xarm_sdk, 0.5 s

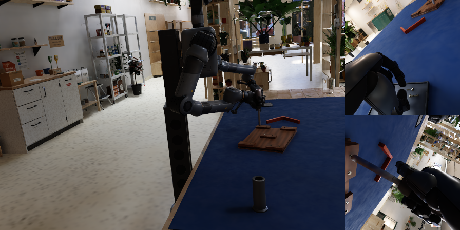R 391 -21 147, 90 -31 -29, 30 95 -10, 0, tips 68 95 79, 23 31 74, 6 27 63, -12 25 62. L 425 531 34, 0 -19 -98, -48 86 -17, 0, tips 17 -36 108, 25 -56 109, 6 -44 75, -13 -40 67. Base. Camera 38 -1691 576, -10 96 -25, 99 7 -11
right.set_servo_cartesian([391.4, -20.9, 147.1, -160.6, 72.2, -178.9])
right.set_gripper_position(0)
right.move_thumb(67.8, 94.8, 78.9)
right.move_index(23.4, 31.0, 73.8)
right.move_middle(5.6, 27.1, 63.1)
right.move_ring(-11.8, 24.8, 61.5)
left.set_servo_cartesian([424.8, 530.6, 34.2, -170.2, -5.3, -151.7])
left.set_gripper_position(0)
left.move_thumb(17.5, -36.3, 107.9)
left.move_index(24.8, -56.2, 109.1)
left.move_middle(5.6, -43.9, 75.1)
left.move_ring(-13.1, -40.2, 66.7)
base.move(0.0, 0.0, 0.0)

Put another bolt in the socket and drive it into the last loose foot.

right.set_servo_cartesian([391.1, -21.0, 141.1, -161.0, 71.9, -179.3])
right.move_thumb(67.2, 95.3, 79.1)
right.move_index(23.4, 31.2, 67.8)
right.move_middle(5.6, 31.2, 59.9)
right.move_ring(-11.8, 28.1, 55.1)
left.set_servo_cartesian([424.9, 530.6, 34.1, -170.2, -5.2, -151.7])
left.set_gripper_position(4)
left.move_thumb(16.9, -37.0, 107.2)
left.move_index(24.5, -56.0, 108.4)
left.move_middle(5.6, -43.9, 75.2)
left.move_ring(-13.2, -40.4, 67.2)
